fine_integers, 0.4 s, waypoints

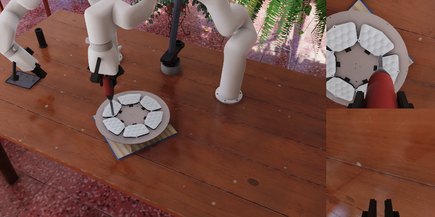R 397 -488 88, -29 45 -84, -6 -89 -46, 9. L 473 -38 265, 0 0 -100, 25 -97 0, 36. Camera 1195 552 1015, -64 -32 -70, -44 90 0
39724,-48789,8838,-26301,-134,4138,880,47255,-3794,26506,31157,3936,-68,3643

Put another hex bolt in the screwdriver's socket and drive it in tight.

38383,-56516,7678,-27259,7479,4771,940,47230,-3808,26630,31154,3935,-63,0
